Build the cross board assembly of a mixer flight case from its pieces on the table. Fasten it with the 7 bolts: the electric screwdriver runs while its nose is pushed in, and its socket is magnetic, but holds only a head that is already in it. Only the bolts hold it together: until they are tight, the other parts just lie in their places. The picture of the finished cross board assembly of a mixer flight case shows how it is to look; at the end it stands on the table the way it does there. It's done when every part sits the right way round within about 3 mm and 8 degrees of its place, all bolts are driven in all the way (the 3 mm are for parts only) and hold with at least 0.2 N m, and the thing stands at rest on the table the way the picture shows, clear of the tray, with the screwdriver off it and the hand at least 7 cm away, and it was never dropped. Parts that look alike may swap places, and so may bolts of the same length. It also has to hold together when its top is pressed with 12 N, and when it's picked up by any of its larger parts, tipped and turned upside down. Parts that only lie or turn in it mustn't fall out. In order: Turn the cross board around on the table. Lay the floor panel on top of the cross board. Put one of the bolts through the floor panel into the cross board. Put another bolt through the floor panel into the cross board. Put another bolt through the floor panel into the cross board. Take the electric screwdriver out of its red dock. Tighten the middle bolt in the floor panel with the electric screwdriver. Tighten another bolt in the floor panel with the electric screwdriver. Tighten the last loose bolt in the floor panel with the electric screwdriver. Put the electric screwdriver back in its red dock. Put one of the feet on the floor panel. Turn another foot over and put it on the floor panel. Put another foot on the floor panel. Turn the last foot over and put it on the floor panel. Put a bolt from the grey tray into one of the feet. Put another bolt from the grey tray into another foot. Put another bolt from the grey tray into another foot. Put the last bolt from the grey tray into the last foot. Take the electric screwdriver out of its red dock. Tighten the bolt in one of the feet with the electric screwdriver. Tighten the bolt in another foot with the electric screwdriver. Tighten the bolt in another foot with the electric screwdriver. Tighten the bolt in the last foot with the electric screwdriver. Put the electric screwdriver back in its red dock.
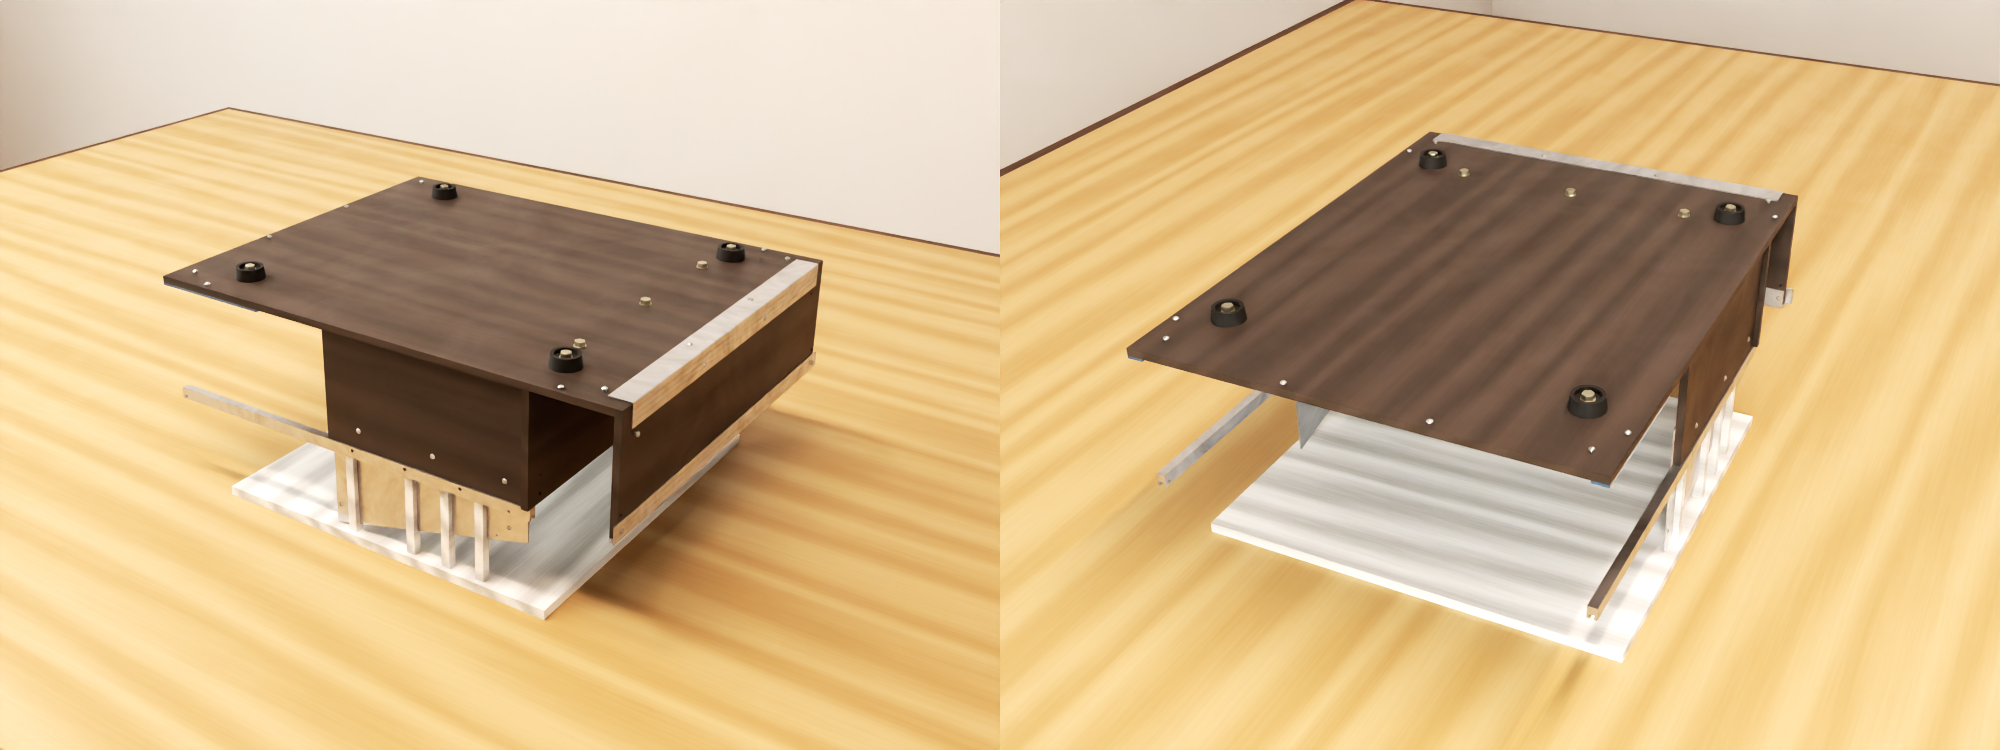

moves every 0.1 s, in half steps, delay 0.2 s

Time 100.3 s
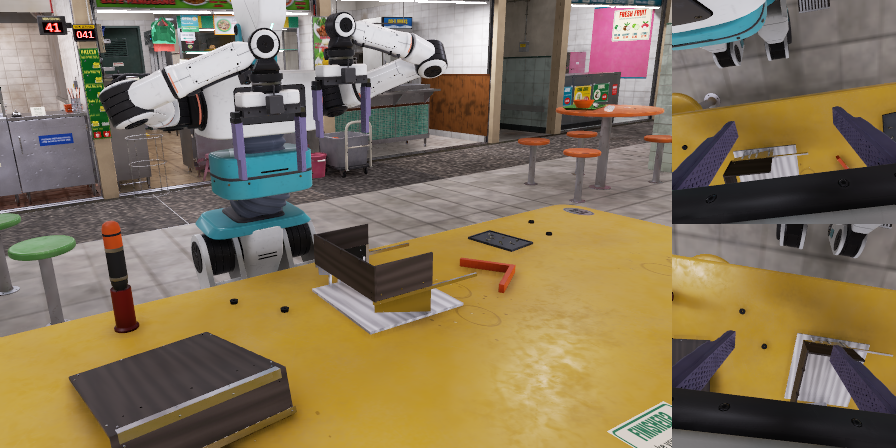C517 R465562539500600500586500551128e395520529 L505550607499600500587500550128e567504642

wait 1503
L499498492500492504500
L501494476499478512500
L505488455500458520500
L512484434503440528500
L526484416504426534500
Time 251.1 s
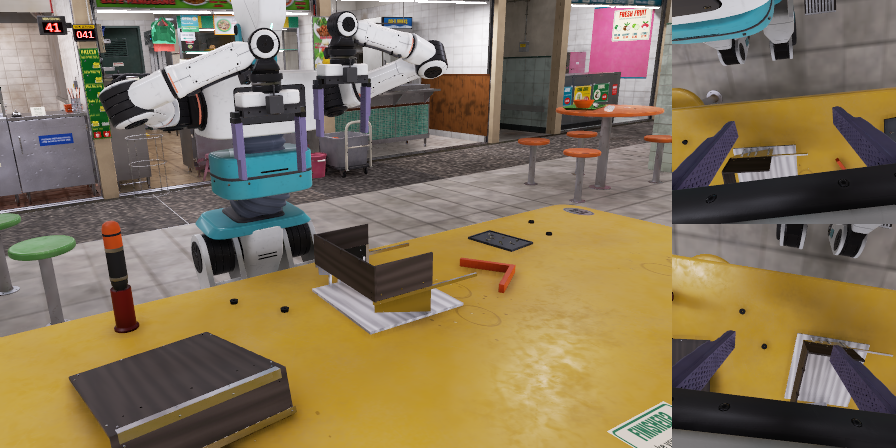C517 R465561539500600500586500551128e395520528 L505549605495600500582504556128e568505643

L547488404506414536500e516538516
L569496401510406537500
L585504405512406535500
L597512416512412531500
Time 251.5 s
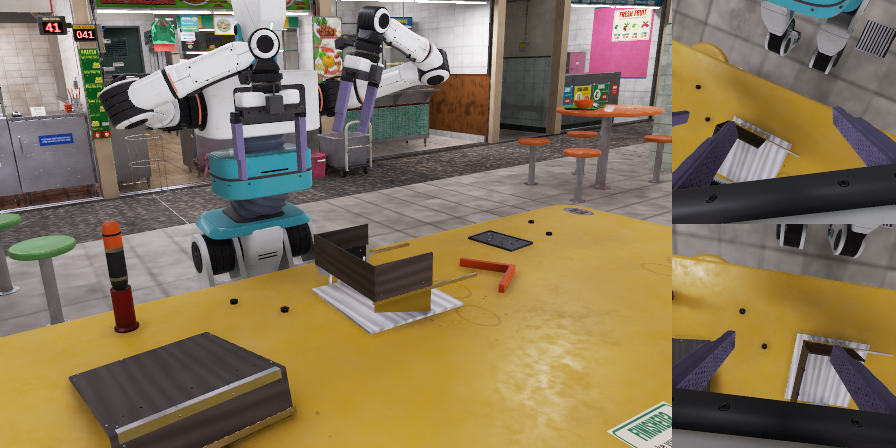C517 R465561539500600500586500551128e395520528 L511546588473596495539515591128e570511645

L599518432511422527500
L589520451511436521500
L567518470508454513500
L537510486505474507500
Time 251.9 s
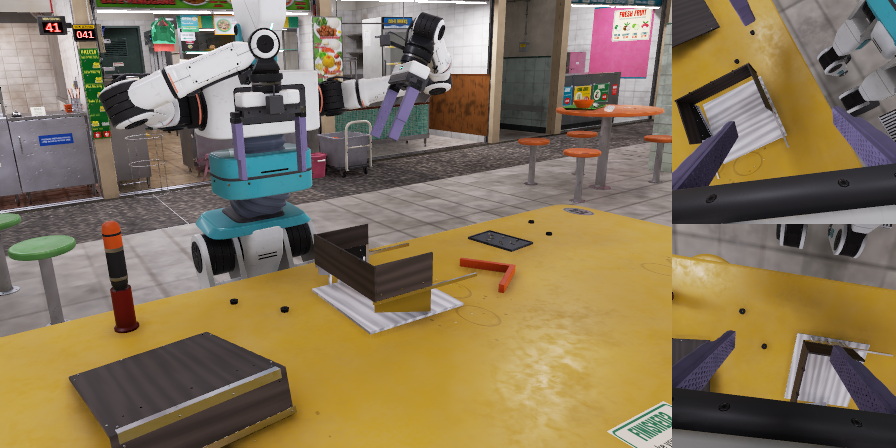C517 R465562539500600500586500551128e395520528 L530548570457589482473507596128e573518649

L513504494
hold
hold
hold
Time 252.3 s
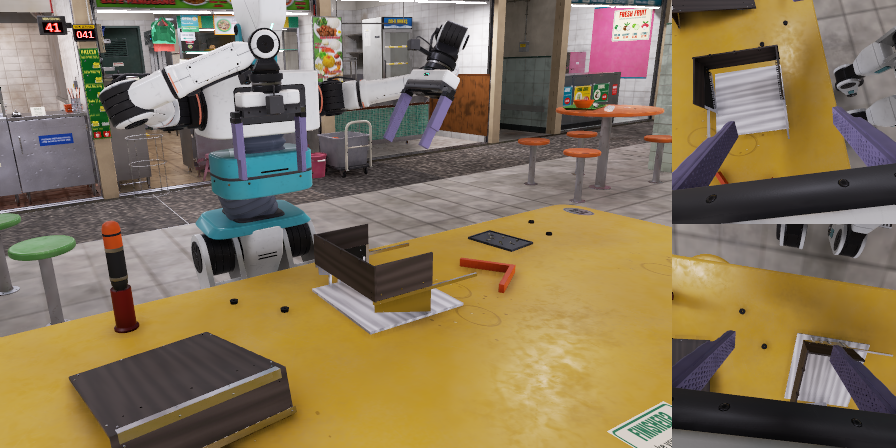C517 R465562539500600500586500551128e395520528 L540551565455586476451499587128e574520651

hold
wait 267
B500500499
R494500499500502500500 L495500495 B500500490
R481500496500504500500 L486500484500504500500 B500500475
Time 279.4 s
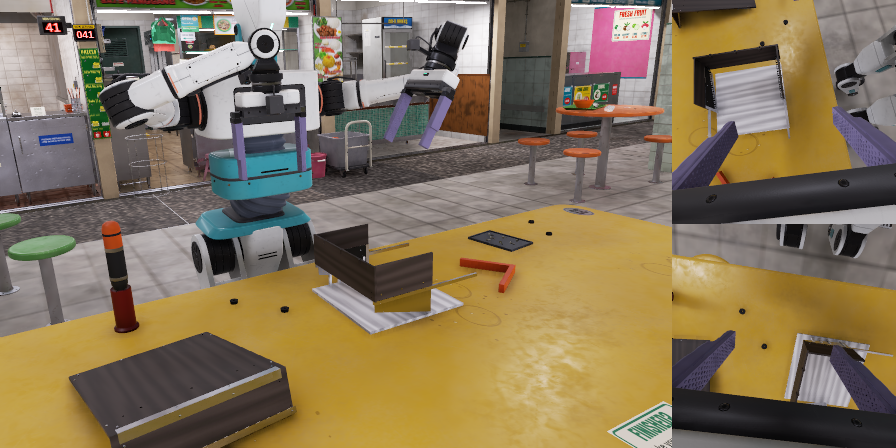C517 R465562539500600500586500551128e395520528 L540551565456586476452500588128e574520651

R465500492500508500500 L470500467500510500500 B500500459
R453500492500512500500 L459500459500512498500 B500500446
R453500493500512500500 L459500463500512498500 B500500437
R462500499500510500500 L464500472500510500500 B500500432
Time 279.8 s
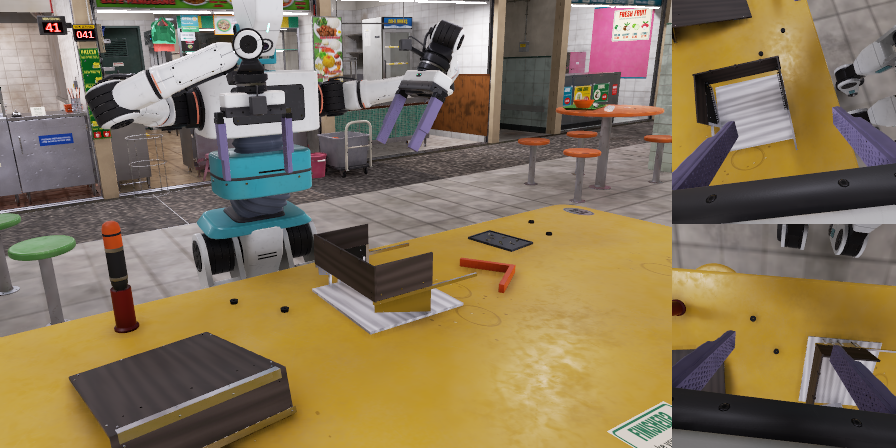C517 R454561537499600500591501542128e383521532 L531551555453586480461500592128e572519638

R474500501500508500500 L476500483500506500500 B500500432
R488500501 L489500493498502500500 B500500436
R504500502502498500500 L504500502 B500500445
R520500498502494500500 L521500510498496500500 B500500458
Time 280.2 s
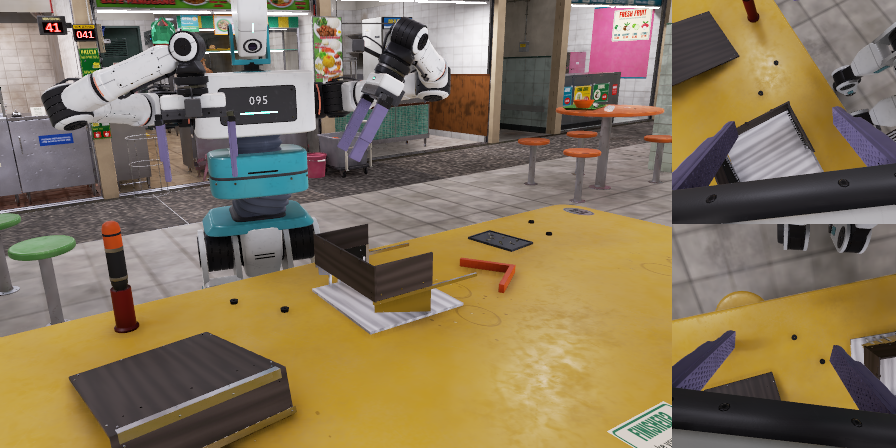C517 R423562537500600500599500515128e354522548 L502551534450587494487499599128e562518603

R534500494500492502500 L536500516500490500500 B500500473
R543500491500490502500 L549500522500488502500 B500500488
R547498490500488500500 L553500524500488502500
R541500491498490500500 L543500521500490500500
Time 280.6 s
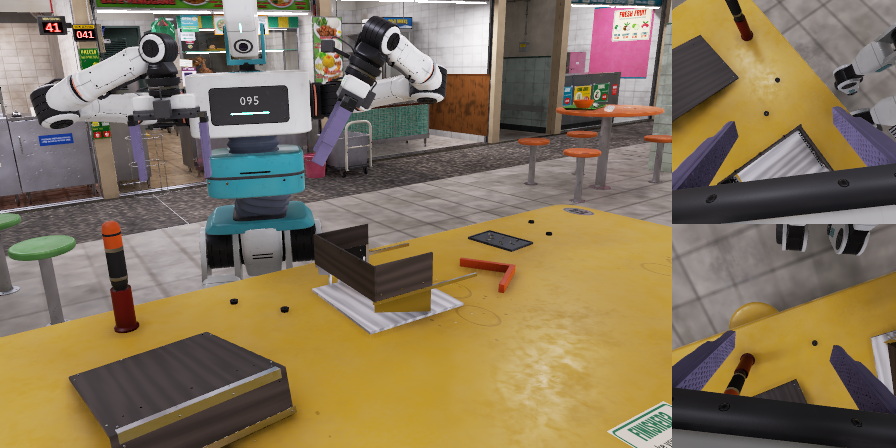C517 R412562540500600501600500505128e345522559 L490551528450587498498500600128e558519590

R525500493498492500500 L526500513500494500500
R512500497 L511498507
L504500502502498500500
hold
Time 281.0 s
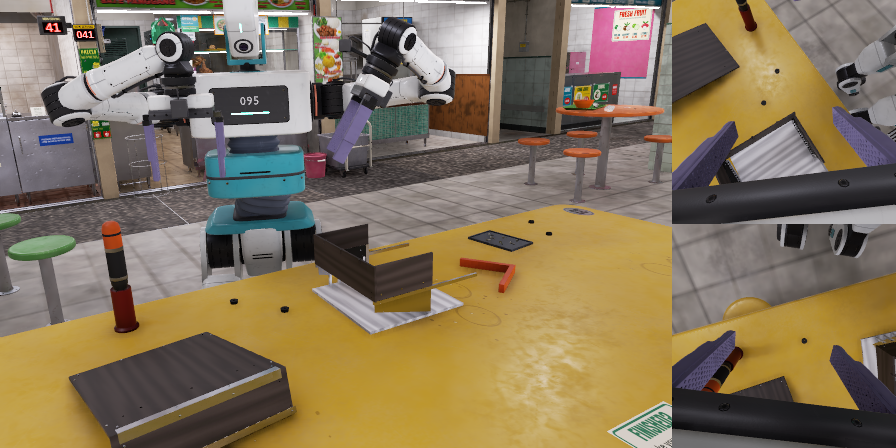C517 R420562538499600500599501511128e352521556 L498551532450586495491501600128e564520598

L500500500
hold
hold
hold
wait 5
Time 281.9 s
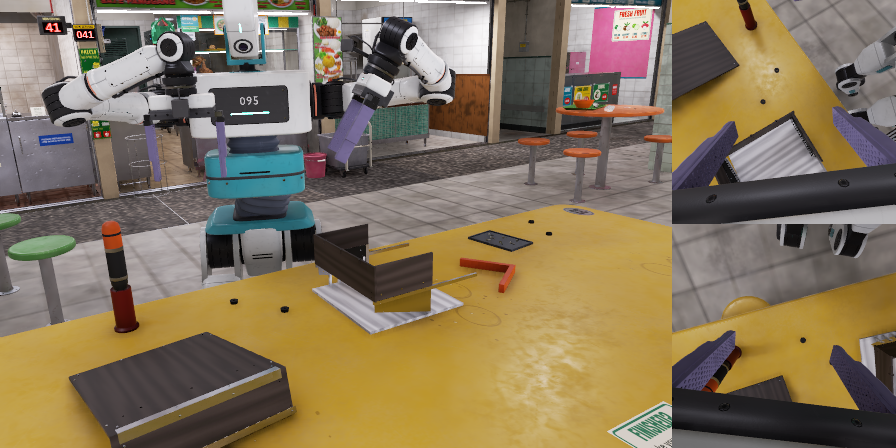C517 R420562538500600500599500512128e352521556 L499551532450586495490500599128e565520598

hold
L502502502500500500460
L505512505500496500460
L510526513500490500460
L517546522500484498500
L523560527500480498500
L528572533500476500500
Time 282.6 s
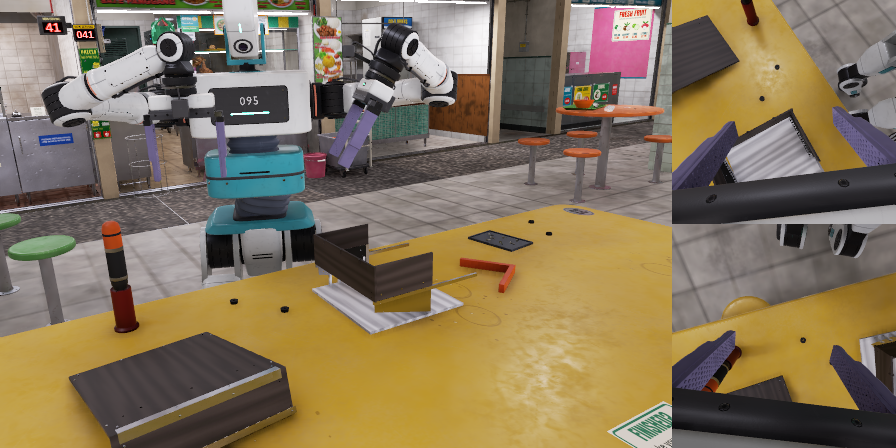C517 R420562538500600500599500512128e352521556 L501555534450586492485500599128e566522600

L531576537500474500500
L529578539500472500460
L527576537500472502460
L520562530500476502472
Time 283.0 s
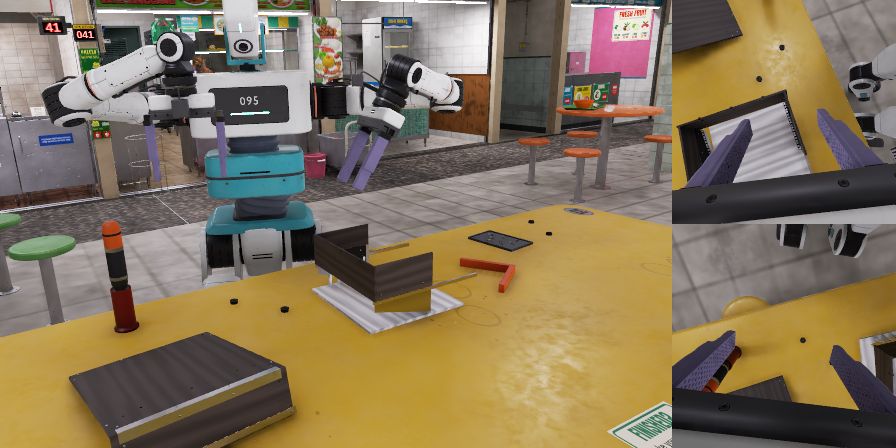C517 R420562538500600500599500512128e352521556 L507570542454587483466501594078e574528614

L513546521500482502500
L506542513
L501542508
L496536502
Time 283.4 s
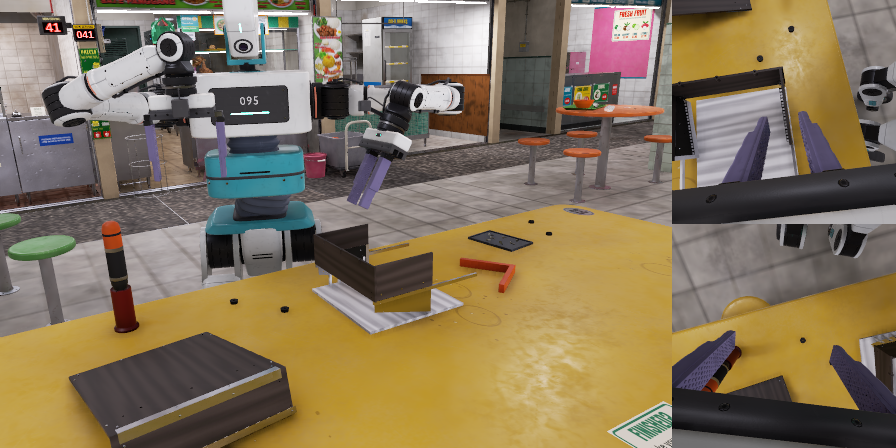C517 R420562538500600500599500512128e352521556 L510583547456586475451500587040e578531628

L492526497
L494512497
hold
L500500500
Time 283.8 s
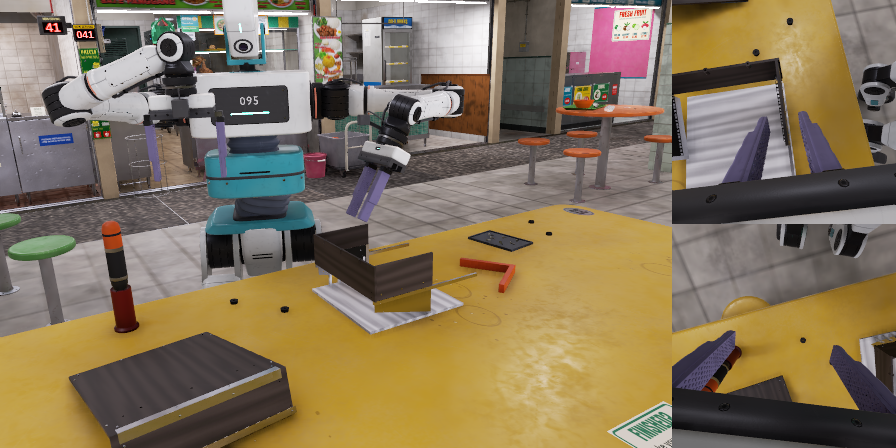C517 R420562538500600500599500512128e352521556 L509590548456586475452500588040e578533629

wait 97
L494508497
L487520495
L483530492
L483536490
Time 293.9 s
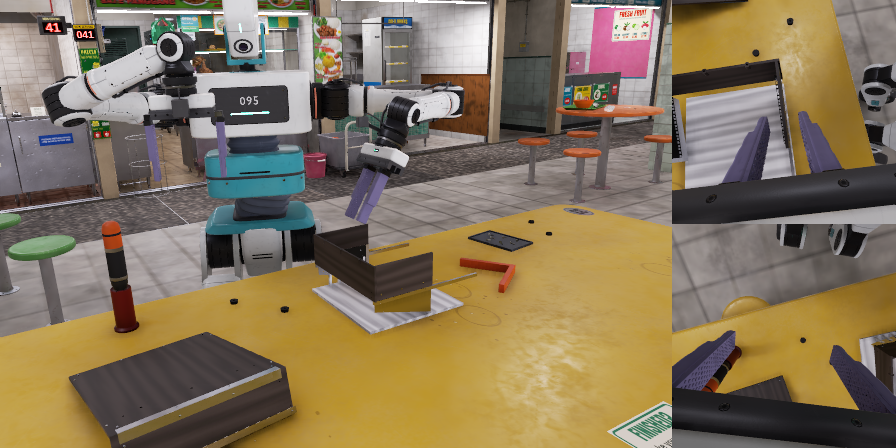C517 R420562538500600500599500512128e352521556 L508591547456586475452500588040e577533628

L485532490
L487526493e496500484
L491520495
L495514495
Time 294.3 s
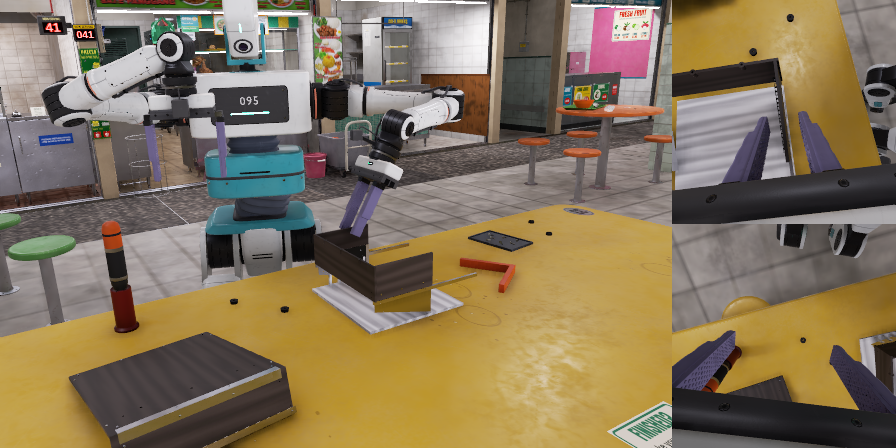C517 R420562538500600500599500512128e352521556 L505598546456586476452500588040e577535624

L496512498
L496508498
L496506498
L498504498
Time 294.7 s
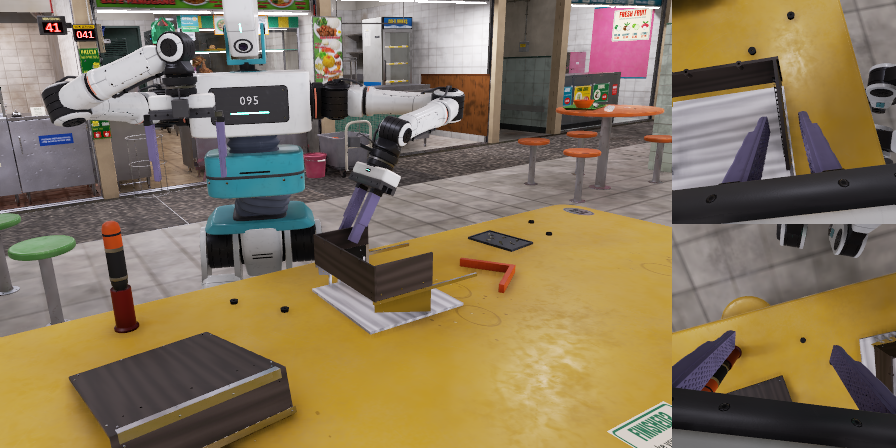C517 R420562538500600500599500512128e352521556 L504601545456586475452500588040e576535622

L500502498
hold
L500500500500500500460
hold
hold
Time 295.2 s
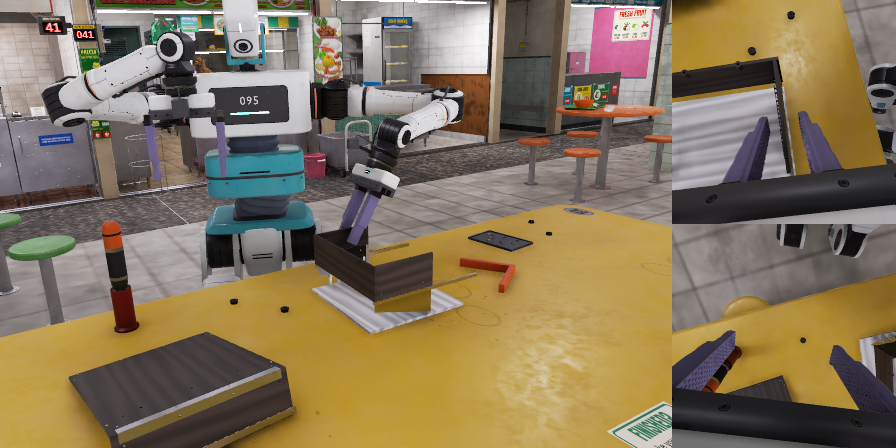C517 R420562538500600500599500512128e352521556 L503602544456586475452500588040e576535622

hold
hold
hold
hold
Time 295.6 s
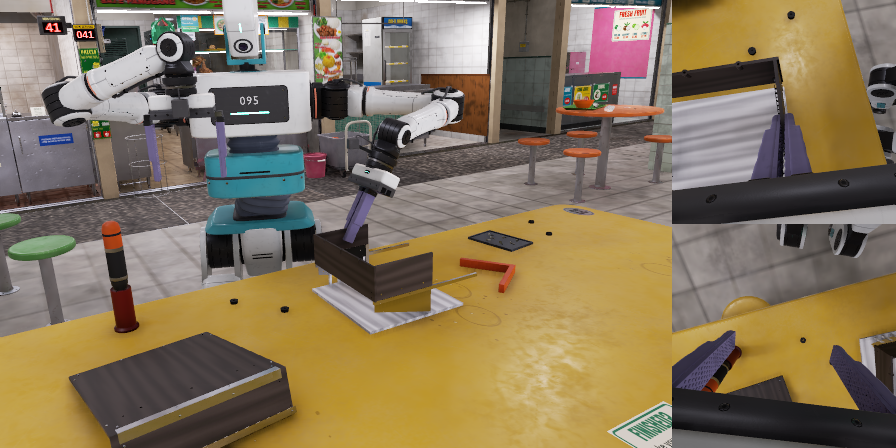C517 R420562538500600500599500512128e352521556 L503602544456586475452500588004e576535622

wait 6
L496500496502492500500
L489500493502484500500
L487500489502474498500
L486498486502468498500
L486498482502464498500
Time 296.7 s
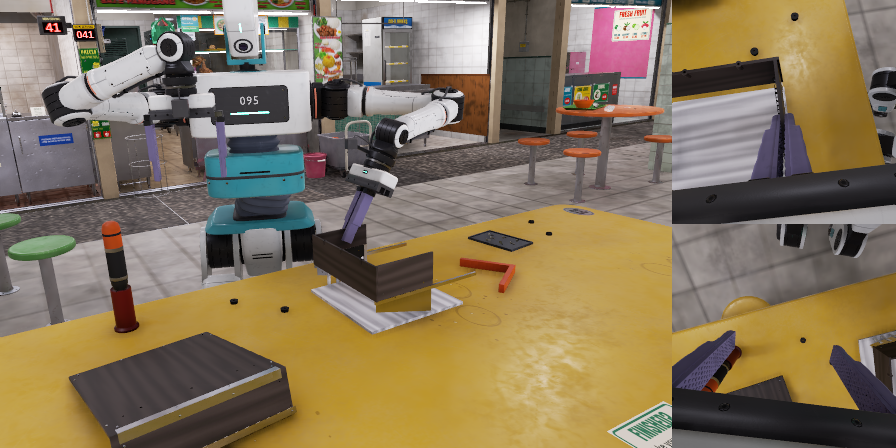C517 R420562538500600500599500512128e352521556 L502602544457586473448500585004e576536621

L484498480500464500500
L485500480500464500500
L485498480500466500500
L489498477500464500500
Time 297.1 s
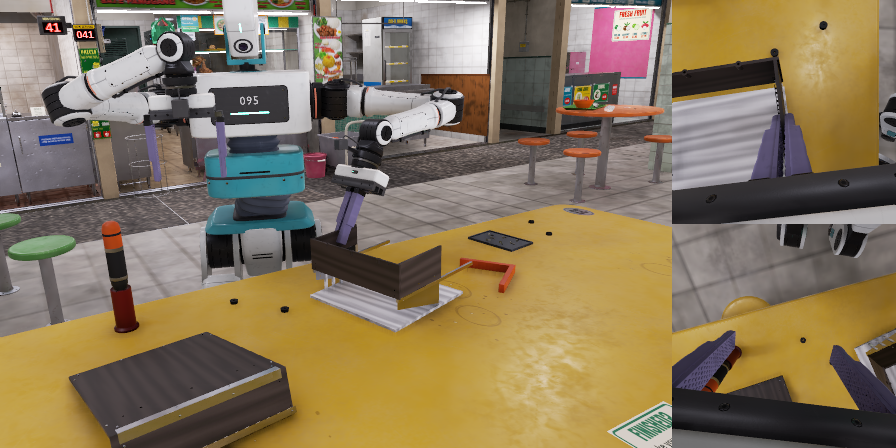C517 R420562538500600500599500512128e352521556 L498602540466587464428500569004e575536617

L489498475500464500500
L491498475500466500500
L493498477500466500500e481500460
L497498476500466500500
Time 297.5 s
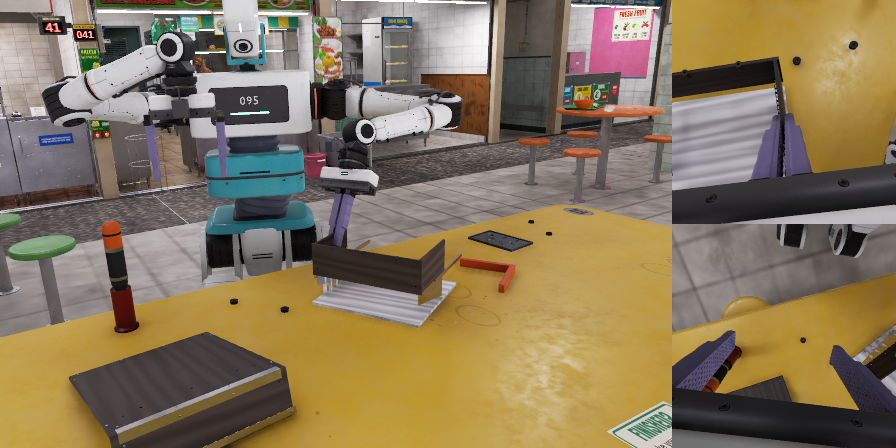C517 R420562538499600500599500512128e352521556 L496602535476586456412500548004e572538610

L499496476502464500500
L503498475502464500500
L505500475500464500500
L507500475500466500500
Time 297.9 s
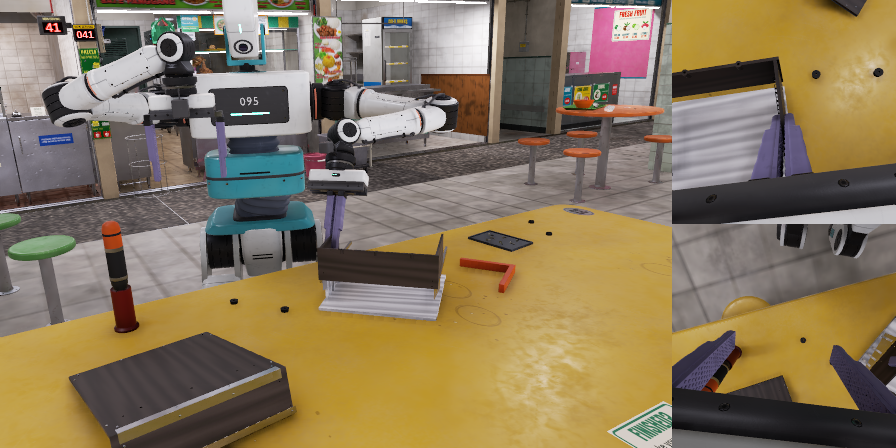C517 R420562538499600500599500512128e352521556 L494602529488586451403500524004e567539601

L509500477502466500500
L511500477500464500500
L514500478500464500500
L515498476500464500500
